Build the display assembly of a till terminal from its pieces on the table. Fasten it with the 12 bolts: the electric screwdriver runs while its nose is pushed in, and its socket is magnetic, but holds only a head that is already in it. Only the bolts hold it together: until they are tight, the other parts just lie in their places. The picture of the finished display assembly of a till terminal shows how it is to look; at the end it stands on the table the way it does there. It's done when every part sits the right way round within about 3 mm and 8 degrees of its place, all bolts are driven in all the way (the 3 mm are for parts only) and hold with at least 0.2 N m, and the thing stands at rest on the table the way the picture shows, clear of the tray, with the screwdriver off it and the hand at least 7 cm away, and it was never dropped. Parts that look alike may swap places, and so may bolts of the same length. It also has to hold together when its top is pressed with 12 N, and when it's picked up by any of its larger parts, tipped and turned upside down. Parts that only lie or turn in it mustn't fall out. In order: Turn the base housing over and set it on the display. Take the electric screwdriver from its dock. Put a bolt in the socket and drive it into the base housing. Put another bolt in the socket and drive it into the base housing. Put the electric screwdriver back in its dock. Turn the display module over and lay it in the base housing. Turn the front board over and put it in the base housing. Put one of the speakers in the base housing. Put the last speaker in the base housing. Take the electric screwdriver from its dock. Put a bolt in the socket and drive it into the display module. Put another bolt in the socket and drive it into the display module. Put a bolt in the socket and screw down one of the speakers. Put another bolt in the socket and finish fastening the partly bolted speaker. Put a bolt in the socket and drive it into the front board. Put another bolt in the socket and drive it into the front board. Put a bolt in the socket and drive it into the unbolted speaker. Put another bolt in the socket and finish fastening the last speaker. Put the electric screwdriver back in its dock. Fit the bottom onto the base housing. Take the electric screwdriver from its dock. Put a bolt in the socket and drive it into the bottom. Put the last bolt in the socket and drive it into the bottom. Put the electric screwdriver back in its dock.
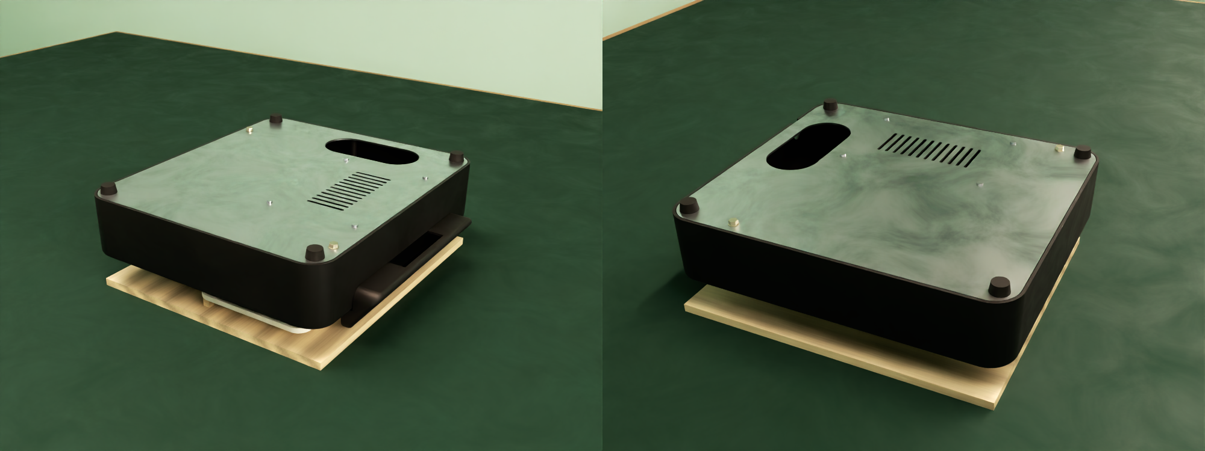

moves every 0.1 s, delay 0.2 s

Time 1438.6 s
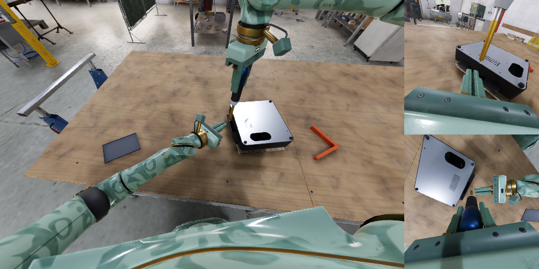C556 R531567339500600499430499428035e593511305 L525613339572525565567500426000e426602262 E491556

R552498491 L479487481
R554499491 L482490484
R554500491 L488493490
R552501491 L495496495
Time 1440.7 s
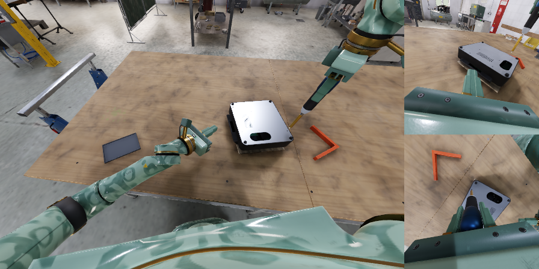C556 R588569331501600499430499428035e630525273 L514607330572525565567501426000e414601255 E491556

hold
hold
hold
hold
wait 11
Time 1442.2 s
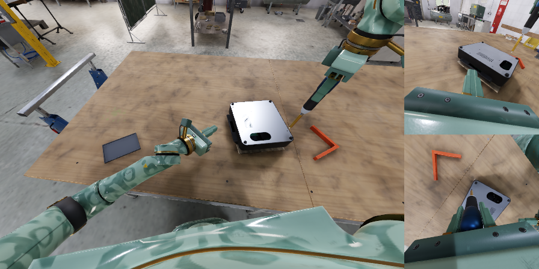C556 R588569331501600499430499428035e630525273 L514607330572525565567501426000e414601255 E491556

hold
hold
hold
hold
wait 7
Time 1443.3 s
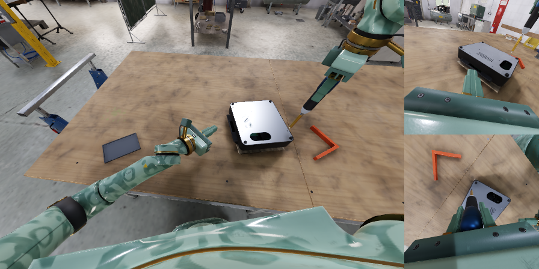C556 R588569331501600499430499428035e630525273 L514607330572525565567501426000e414601255 E491556

hold
hold
hold
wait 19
R500499499
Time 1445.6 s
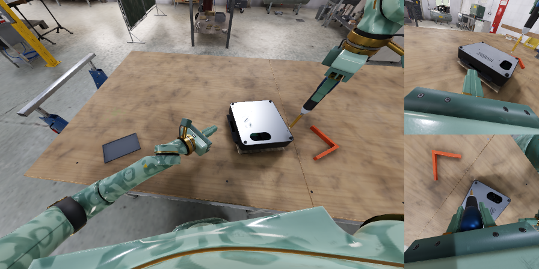C556 R588569331501600499430499428035e630525273 L514607330572525565567501426000e414601255 E491556

R500502499
R500503499
R500504499
R500503499
R500504498
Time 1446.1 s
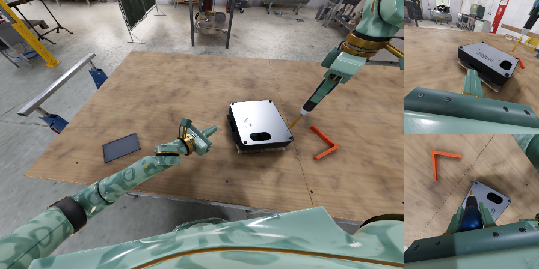C556 R588570331501600499430500428035e630526273 L514607330572525565567501426000e414601255 E491556

R500504499
R500504499
R500503499
R500504499
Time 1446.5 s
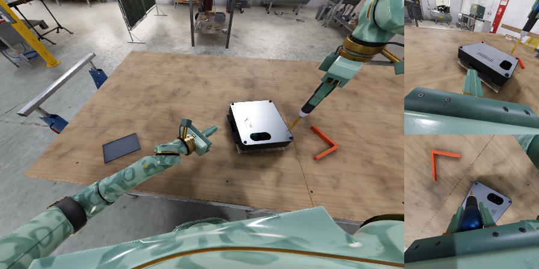C556 R588573330501600499430500428035e630527273 L514607330572525565567501426000e414601255 E491556

R500504500
hold
R500499499
hold
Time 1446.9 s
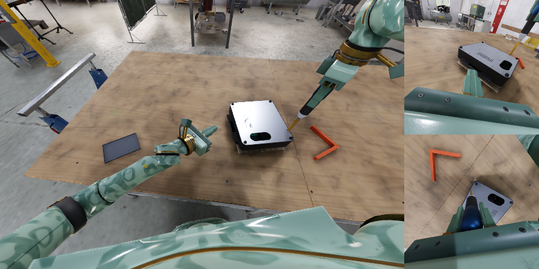C556 R588575330501600499430500428035e630528273 L514607330572525565567501426000e414601256 E491556

hold
hold
hold
hold
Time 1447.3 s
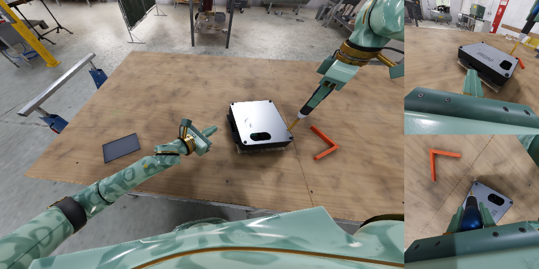C556 R588575330501600499430500428035e630528272 L514607330572525565567501426000e414601255 E491556

hold
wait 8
R500500500
R500502500
R500503500
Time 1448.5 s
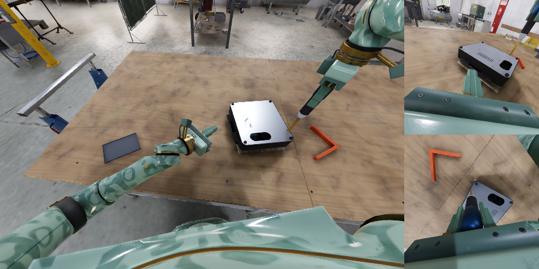C556 R589575330501600499430500428035e631528272 L514607330572525565567501426000e414601255 E491556

R500503499
R500503499
R500504500
hold
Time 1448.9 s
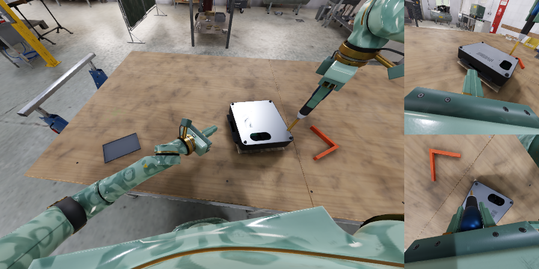C556 R588575330501600499430500428035e631528273 L514607330572525565567501426000e414601256 E491556

hold
R500503499
R500504499
hold
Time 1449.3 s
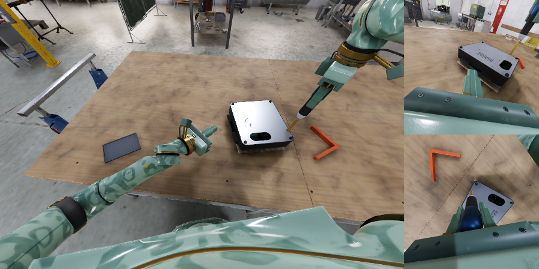C556 R588576331501600499430499428035e630528273 L514607330572525565567501426000e414601256 E491556

hold
R501504500
hold
hold
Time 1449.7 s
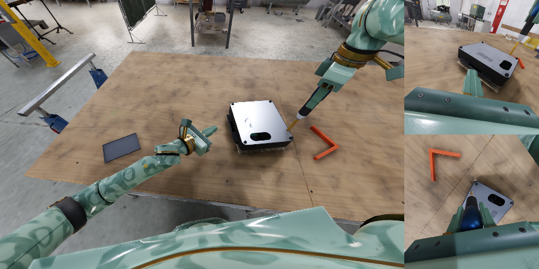C556 R588576331501600499430500428035e631528273 L514607330572525565567501426000e414601256 E491556

hold
hold
R500504499
hold
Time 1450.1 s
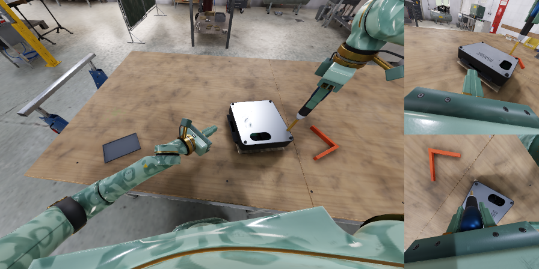C556 R589576331501600499430499428035e631528273 L514607330572525565567501426000e414601256 E491556

hold
hold
Re501517501
R501504500 Le500500500
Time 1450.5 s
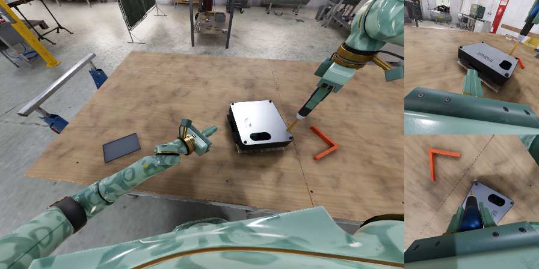C556 R588576331501600499430500428035e631528273 L514607330572525565567501426000e414601256 E491556

Re501509499
Le501494498
Re501506499
Le500497499
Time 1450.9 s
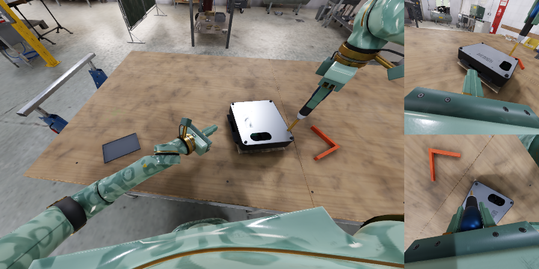C555 R589575330500600499430500428034e631530273 L515606330572525565567501426000e414601256 E491556

hold
R500504499
hold
hold
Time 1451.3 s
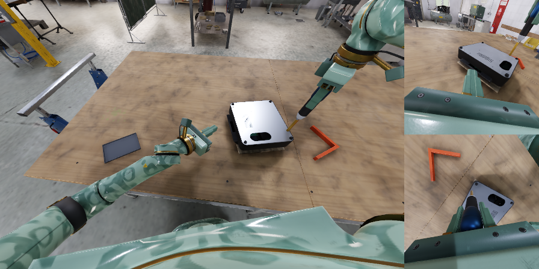C556 R589577331500600499430500428035e631531273 L514607330572525565567501426000e414601256 E491556

R501504500
hold
hold
R500504500
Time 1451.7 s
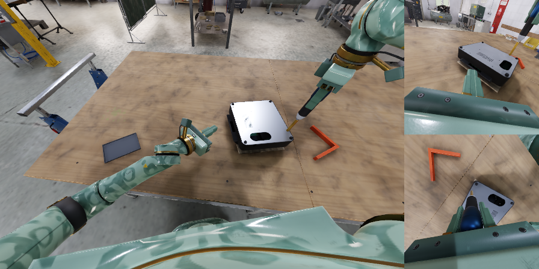C556 R589577331501600499430500428035e631531273 L514607330572525565567501426000e414601256 E491556

hold
hold
R501504499 L504499500499501501500
L509498500499502502500
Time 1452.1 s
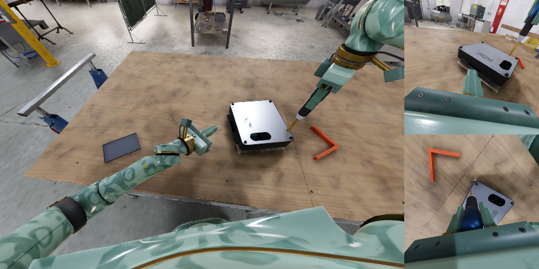C556 R588577331501600499430500428035e631531273 L514607330572525565567501426000e414601256 E491556

R501505500 L519495500497504504500
L531492500495507507500
L540491499493510510500
L546492498492512511500e529469547
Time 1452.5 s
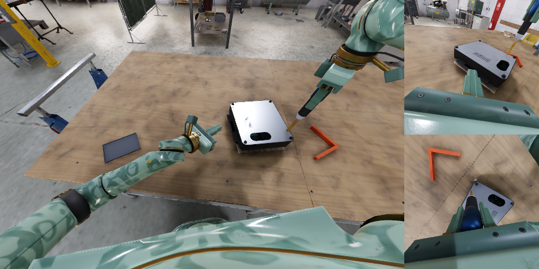C555 R589577331501600499431500428035e631531273 L520606330573530561564501423000e416600260 E491556

L545496499492511511500
L541503501494509509500
L530510503496506506500
L519515505498503503500
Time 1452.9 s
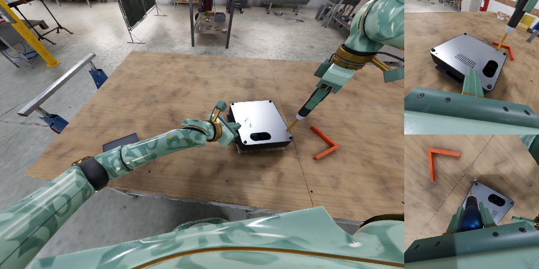C556 R588577331500600499430500428035e631531273 L539604330576547546551501414000e428588278 E491556

L509515504e511503499
L503511502
L501505501
L500502500499500500500
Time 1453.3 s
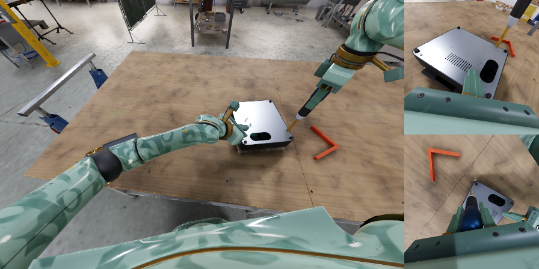C556 R589577331500600499430500428035e631531273 L546609331576551541547501412000e437584283 E491556

hold
hold
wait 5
L500502501
L500504501
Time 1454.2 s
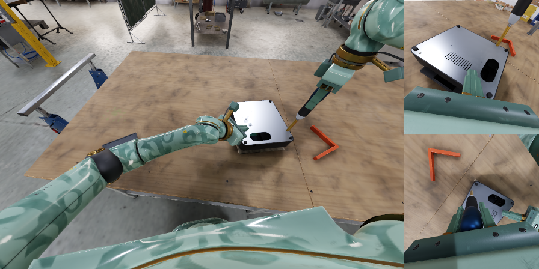C556 R589577331500600499430500428035e631531273 L546610331576551541547500412000e437585283 E491556

L501506500
L501505500
L500506500
hold
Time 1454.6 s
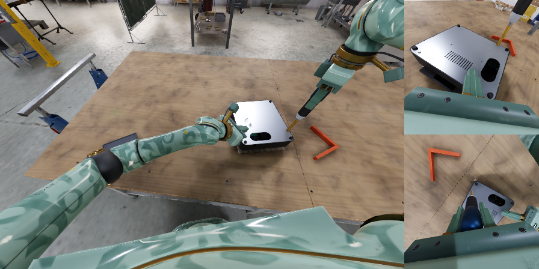C555 R589577331501600499430500428035e631531273 L546611332576550541547500412000e437585283 E491556

L499505501
L500504501
hold
hold
hold
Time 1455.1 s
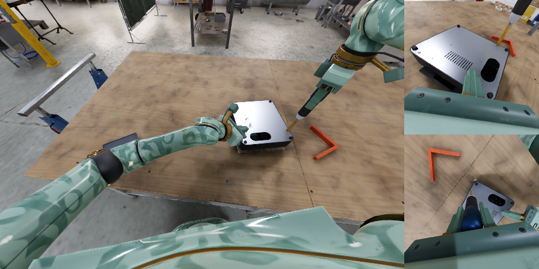C555 R589577331501600499430500428035e631531273 L546611331576550541547500412000e437585282 E491556

hold
hold
Le495480514
hold
L499504501
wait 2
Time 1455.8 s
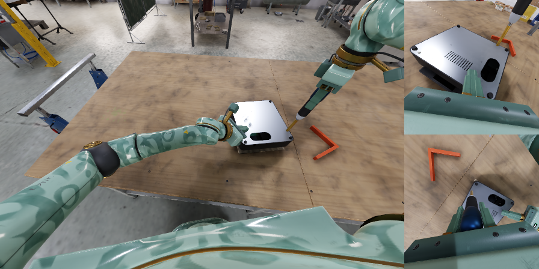C555 R589577331500600499430500428035e631531273 L546611332576550541547501412000e436580286 E491556

hold
hold
hold
hold
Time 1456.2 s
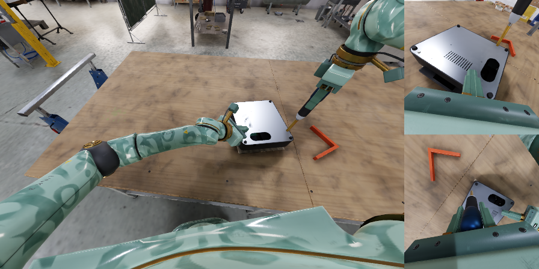C555 R589577331501600499430500428035e631531273 L546611331576550541547500412000e436580286 E491556

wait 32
R500504500
R500503500
R500501500
R501499500
R501495500
R501491500
R505484500 L499503501
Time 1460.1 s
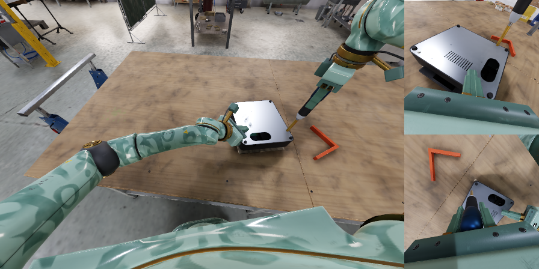C556 R588576331501600499430500428035e631531273 L546611331576550541547500412000e436580286 E491556

R512478501 L498502500
R524476506 L496495499
R535476510 L493487497
R541476512 L484479495498499501500
